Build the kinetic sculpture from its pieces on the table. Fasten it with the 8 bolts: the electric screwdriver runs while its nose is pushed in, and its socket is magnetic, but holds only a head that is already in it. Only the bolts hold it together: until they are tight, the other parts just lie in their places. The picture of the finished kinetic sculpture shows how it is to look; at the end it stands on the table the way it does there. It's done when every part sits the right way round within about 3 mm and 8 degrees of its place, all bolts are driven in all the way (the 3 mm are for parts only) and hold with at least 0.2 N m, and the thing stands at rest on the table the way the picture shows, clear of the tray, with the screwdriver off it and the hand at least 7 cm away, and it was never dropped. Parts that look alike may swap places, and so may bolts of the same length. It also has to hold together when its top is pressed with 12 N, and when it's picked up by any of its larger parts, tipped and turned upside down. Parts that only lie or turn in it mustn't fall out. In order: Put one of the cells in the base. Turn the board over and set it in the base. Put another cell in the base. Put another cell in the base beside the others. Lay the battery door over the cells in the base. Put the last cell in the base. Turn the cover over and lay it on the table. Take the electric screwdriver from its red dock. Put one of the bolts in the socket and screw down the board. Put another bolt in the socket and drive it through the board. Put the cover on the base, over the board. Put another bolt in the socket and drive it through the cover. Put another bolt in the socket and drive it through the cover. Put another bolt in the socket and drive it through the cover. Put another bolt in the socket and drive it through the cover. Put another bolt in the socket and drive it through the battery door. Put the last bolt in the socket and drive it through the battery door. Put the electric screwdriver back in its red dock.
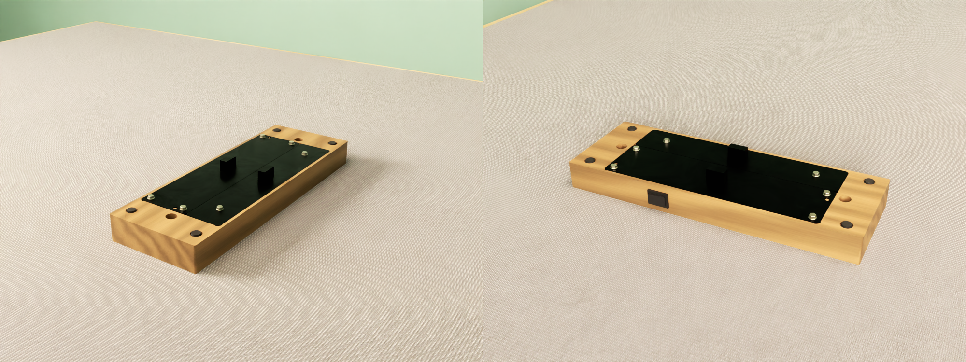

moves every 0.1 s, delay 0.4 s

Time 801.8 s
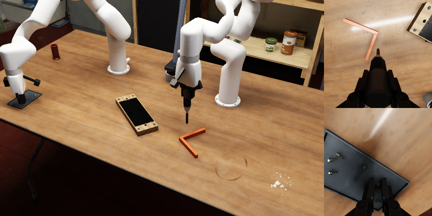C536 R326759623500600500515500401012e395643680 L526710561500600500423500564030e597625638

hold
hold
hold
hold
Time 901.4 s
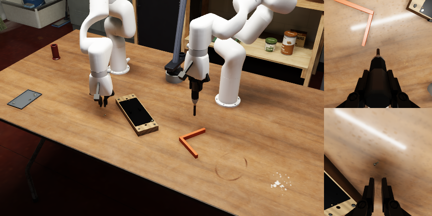C536 R431749601500600500400500505012e432626686 L535711576500600500426500568030e620635640

R497484496500465501500
R495485494500465501500
R494493492501466501500
R495503490501465501500
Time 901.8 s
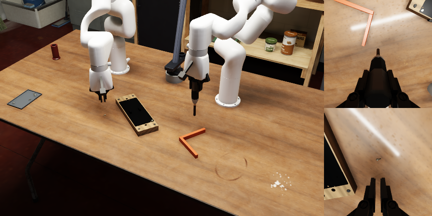C536 R431742601499600499404499471008e435625690 L535711576500600500426500568030e620635640

R496513492501465501500
R498515493500466501500
R499517495500465501500
R499517497500465502500
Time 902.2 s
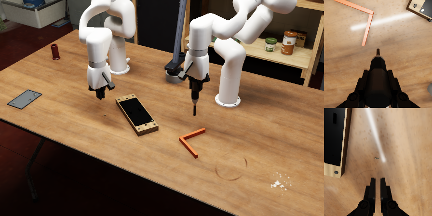C536 R429737598498600499431498428008e435624692 L535711576500600500426500568030e620635640

R499518498501465502500
R501518499501465501500
R501518499501467501500e487506489
R501520501501469501500
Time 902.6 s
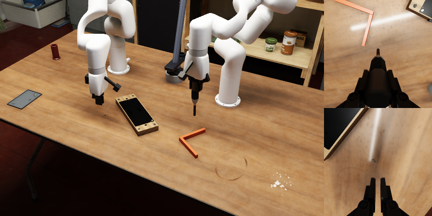C536 R428744595497600498475498403008e431626686 L535711576500600500426500568030e620635640

R501521501500479501500
R500518500
R500512501
hold
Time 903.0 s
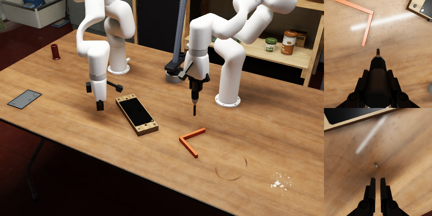C536 R428752595496600499525500403008e427628681 L535711576500600500426500568030e620635640

R501500500500500500500
hold
hold
hold
